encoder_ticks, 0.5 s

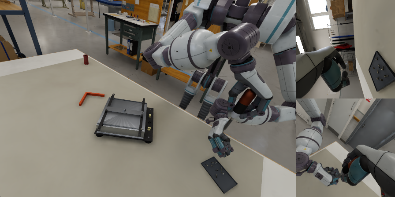R joints 64 6 -54 96 74 -88 -28, 539 231 354, 0 0 -100, -21 98 0, 22, tips 21 34 153, 33 77 154, 9 77 154. L joints 14 44 -49 119 -49 -79 27, 544 302 131, 44 81 -40, -90 36 -25, 2, tips 24 -42 133, 27 -75 135, 9 -55 92. Torso joints 566. Base. Camera 1074 167 652, -68 -42 -60, -61 78 15
2781,2120,1432,3140,2893,1049,1728,22,21,34,153,33,77,154,9,77,154,2203,2543,1492,3401,1495,1145,2358,2,24,-42,133,27,-75,135,9,-55,92,566,0,0,2048

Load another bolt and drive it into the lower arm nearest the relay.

2722,2270,1488,3303,2881,1045,1832,7,22,59,145,32,65,150,9,66,150,2173,2572,1576,3437,1697,1193,2456,2,24,-42,133,27,-75,135,9,-55,92,566,0,0,2048
